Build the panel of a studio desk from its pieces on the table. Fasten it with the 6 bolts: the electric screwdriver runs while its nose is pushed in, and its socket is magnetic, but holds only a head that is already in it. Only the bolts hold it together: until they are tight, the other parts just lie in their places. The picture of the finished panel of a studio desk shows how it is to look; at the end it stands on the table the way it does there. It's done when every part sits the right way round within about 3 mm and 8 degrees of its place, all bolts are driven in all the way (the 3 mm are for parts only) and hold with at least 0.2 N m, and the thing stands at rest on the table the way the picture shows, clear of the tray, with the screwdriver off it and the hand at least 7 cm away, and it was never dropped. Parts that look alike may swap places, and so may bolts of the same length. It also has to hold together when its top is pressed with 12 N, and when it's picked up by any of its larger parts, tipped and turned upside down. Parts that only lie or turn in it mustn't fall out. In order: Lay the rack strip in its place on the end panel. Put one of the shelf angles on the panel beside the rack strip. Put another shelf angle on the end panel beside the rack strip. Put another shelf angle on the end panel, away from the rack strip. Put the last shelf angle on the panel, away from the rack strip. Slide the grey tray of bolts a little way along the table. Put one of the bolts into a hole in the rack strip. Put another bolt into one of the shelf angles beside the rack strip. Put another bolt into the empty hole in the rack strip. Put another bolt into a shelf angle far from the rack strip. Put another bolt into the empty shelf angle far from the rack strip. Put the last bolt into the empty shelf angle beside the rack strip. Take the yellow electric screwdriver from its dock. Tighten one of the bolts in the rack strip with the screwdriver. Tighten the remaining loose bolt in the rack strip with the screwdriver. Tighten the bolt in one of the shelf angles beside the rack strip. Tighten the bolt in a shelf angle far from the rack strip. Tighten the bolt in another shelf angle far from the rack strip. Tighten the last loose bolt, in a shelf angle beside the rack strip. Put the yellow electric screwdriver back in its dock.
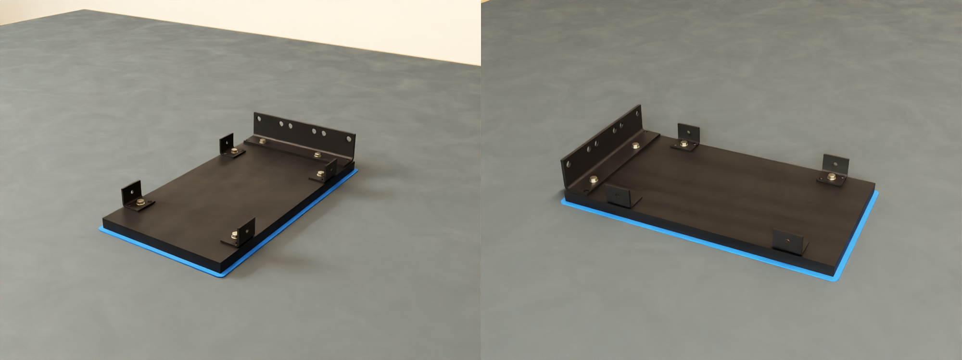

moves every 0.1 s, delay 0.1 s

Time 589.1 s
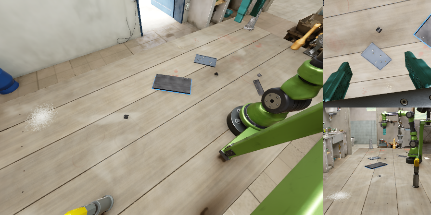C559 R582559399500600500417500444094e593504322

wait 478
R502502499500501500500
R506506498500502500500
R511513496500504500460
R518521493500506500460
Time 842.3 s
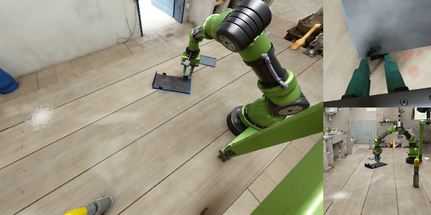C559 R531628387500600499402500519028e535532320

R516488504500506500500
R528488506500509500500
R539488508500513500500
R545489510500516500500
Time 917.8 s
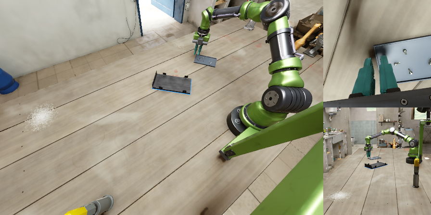C559 R554629441499600500594501467014e595548379

R499507501
R499509501
R499510501
R500508501
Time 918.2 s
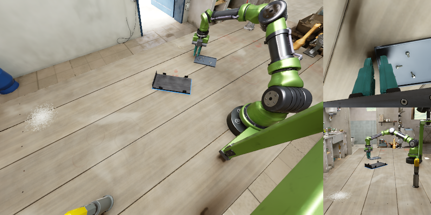C559 R553632441499600500594500467014e595550380

R500505500
R501503500
R501502500
hold
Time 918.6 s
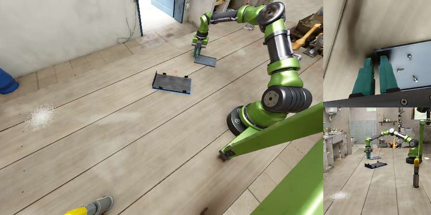C559 R553634441499600500594500467014e595551380

R500501500500500500496
hold
R500501500500500500496
R500501500500500500505
hold
R499501500500500500505
hold
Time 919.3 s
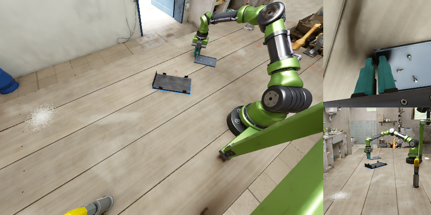C559 R553634441500600500594500467009e595551380

R499501500500500500505
hold
R499501500500500501505
hold
hold
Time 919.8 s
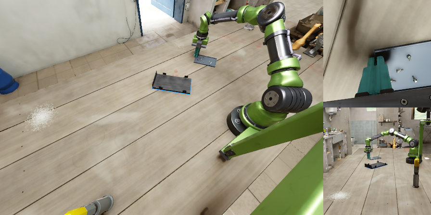C559 R553634441500600500594500467003e594551380

R499501500500500500500
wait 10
R502502499500501500500
R505503497500502500500
R510503494500504500500
R514504491499506500500
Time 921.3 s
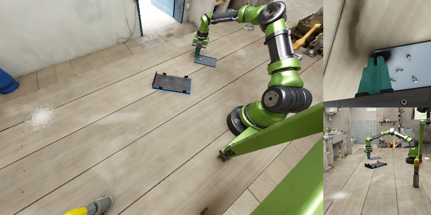C559 R554634441499600501594501466003e595551380

R517504489499507499500
R518504488499507499500
R519503488499506499500
R518504488499506499500e516494495
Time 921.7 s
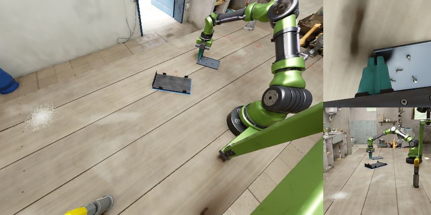C559 R560634437499600501590501457003e600547378

R518504488498506499500
R518504488498506499500
R518503487498507500500
R518503487499507500500
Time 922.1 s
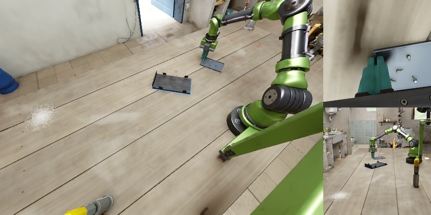C559 R566634433499600501586501450003e606543375

R518502487499507499500
R517502487498506499500
R515502488499506500500
R513502489499506500500
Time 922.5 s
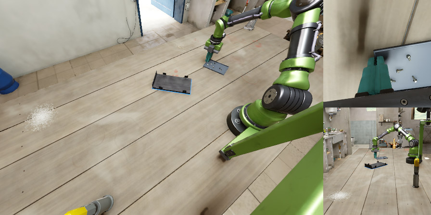C559 R573634429499600501582501442003e611539372

R510502491499504500500
R508502493498503499500e500495496
R507502494
R505502495499502500500e497496498
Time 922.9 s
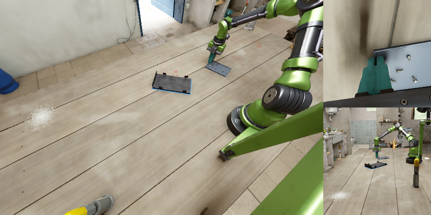C559 R576634426500600501578501438003e613536370

hold
hold
hold
hold
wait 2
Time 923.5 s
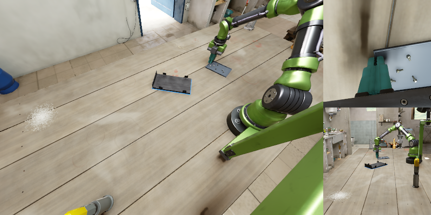C559 R577634425499600501578501437003e612535369

hold
hold
R502501498
R502499498499501499514
R502498498499501499509
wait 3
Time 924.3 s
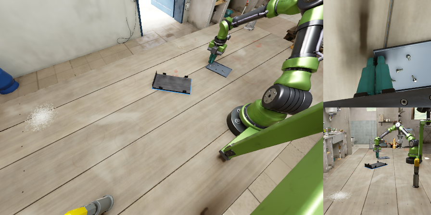C559 R577634425500600500577500437012e612535369

hold
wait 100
R500499500
R500497500
R500494500
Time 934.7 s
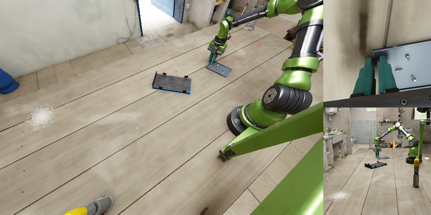C559 R577633425500600500577500436012e612535369

R500491500
R500490500
R500491500500504501500
R500492500499509501500
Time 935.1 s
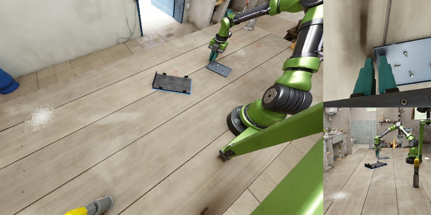C559 R577630425500600500577500436012e612533367

R500494499499516501500
R500496499499521501500
R501498498498525502500
R501498498498527502505
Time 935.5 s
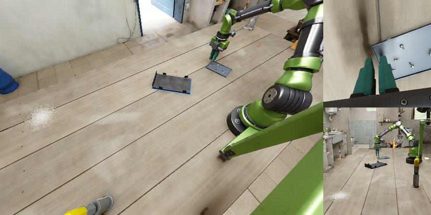C559 R577627425498600499561500421012e611531366

R501498498499528503500
R501498498499529503500
R502498498499529502500e494492494
R500498497500528502505
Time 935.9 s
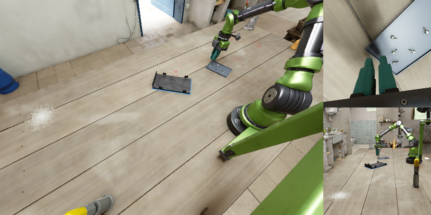C559 R578626424493600498523500403012e611529364

R500499497500529503497
R501499498500529503500
R501499498501529503500
R500498498501528503507
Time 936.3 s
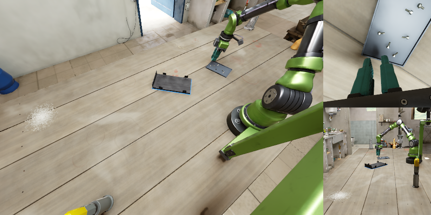C559 R578626423490599502479500402017e609526361

R501499498501528502500
R501499498501529502500
R502499498502529502500
R501499498502529502500
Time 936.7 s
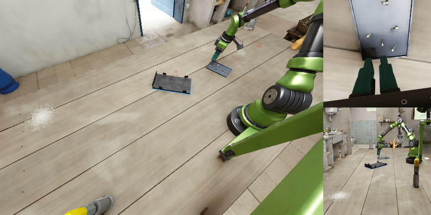C559 R579625422488599509439500421014e606522358

R501499498502529502500
R501499498502529501500
R501499497502528501500
R501498497503528501500
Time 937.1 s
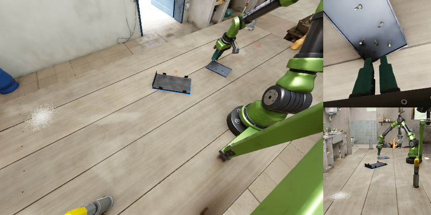C559 R579625421491598517411500454014e601518354

R501499497503529501500
R500499498503529500500
R500499498503529500500
R501499498503529500500
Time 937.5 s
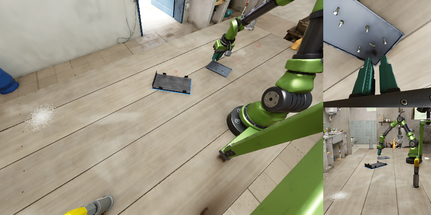C559 R579624420499597523400500496014e593516351

R501499498502529499500
R501499498502529499500
R501499498503529499500
R502499497503529499500
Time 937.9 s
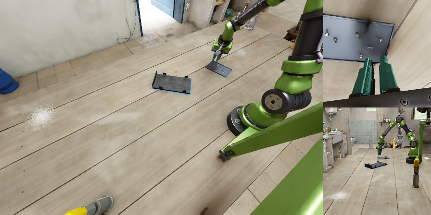C559 R580624419510596525408500539014e584515349

R501499497502529498500
R501499498501529498500e485506503
R501499498502529498500
R502499498502529497500
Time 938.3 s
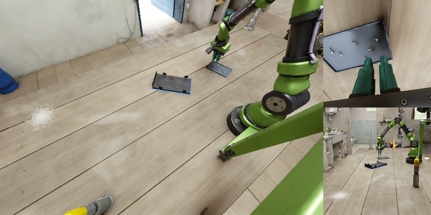C559 R580623418523595521433500575014e576517348

R501499498501529497500
R501499497501529498500
R501499497501528498500
R501499498500528497500
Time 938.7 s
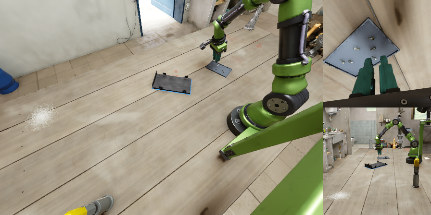C559 R581623417533594510472500596014e569521350

R501500498500529497500
R501500498500529497500
R502500498499528497500
R501501498499528498500
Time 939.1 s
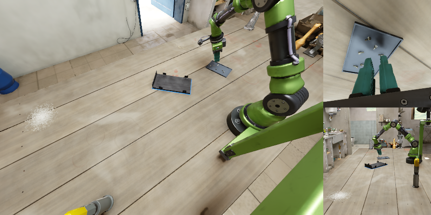C559 R581623416538592494516500599014e564527355

R501502498499526498500
R501503498499524498500
R501504499499519498500
R500506500499514499500
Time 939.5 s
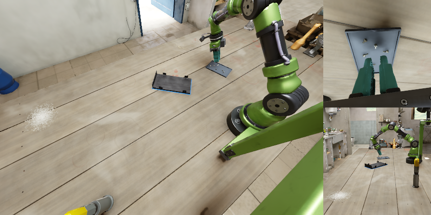C559 R582623415536591477553500585014e563533360

R500506500500510499500
R500505500500506500500
R500502500500502500500
hold
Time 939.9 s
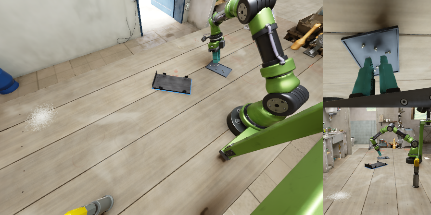C559 R582626415532590471566500575014e563537363

R500500500
hold
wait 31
R500500500498500498500
R500501499496500495500
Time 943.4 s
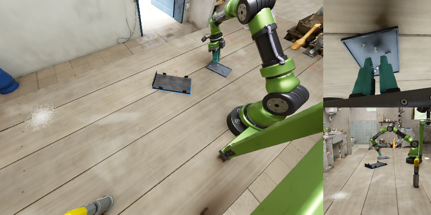C559 R582626415533590471566500575014e562537363

R500503499493500493500
R500503500491500491500
R501504500490499489500
R501504500490499488500
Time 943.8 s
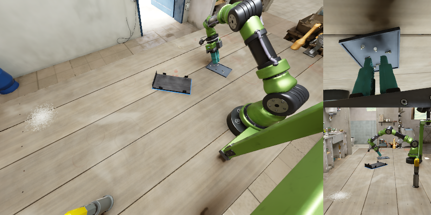C559 R582627415543581461566500575014e560544367

R501504500489499488500
R501505499489499489500
R501505499490500489500
R500505500492500490500
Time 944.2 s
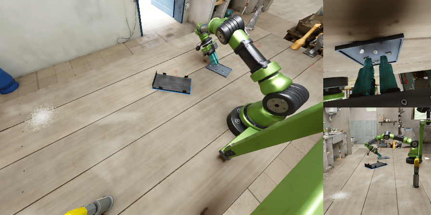C559 R582629414557565450565500576014e557558372

R500506500494500494500
R500505500497500497500
R500503500
R500502500
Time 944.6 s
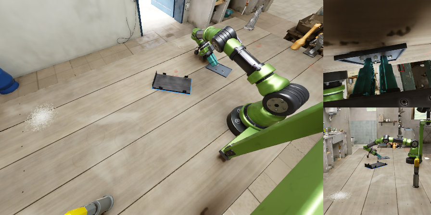C559 R582631415563556446565500576014e556568374

hold
hold
R500500500500500500497
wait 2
R500500500500500500497
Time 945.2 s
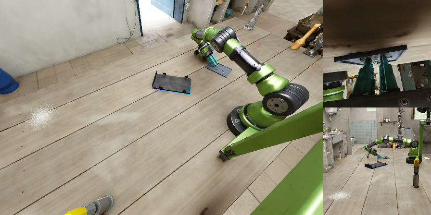C559 R582631415563556446565500576011e556569374

hold
R500500500500500500497
hold
hold
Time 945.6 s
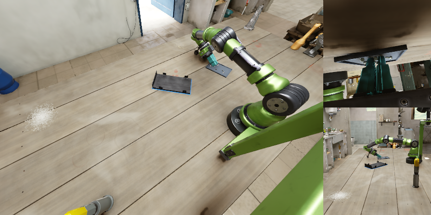C559 R582631415563556446565500576006e556569374

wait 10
R500498500
R500493500
R496487499502499502500
R487482496504498505500
